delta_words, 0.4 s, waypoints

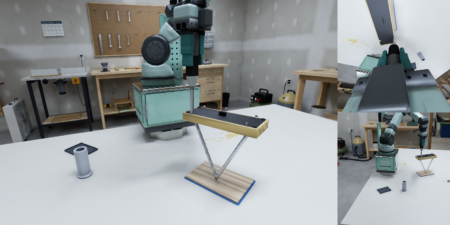R 61 22 509, 0 100 0, -66 0 -75, 34. Camera 370, -1 30 95, 100 4 0

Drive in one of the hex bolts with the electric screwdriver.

R up 2 away 1 tipaway 0 close 34
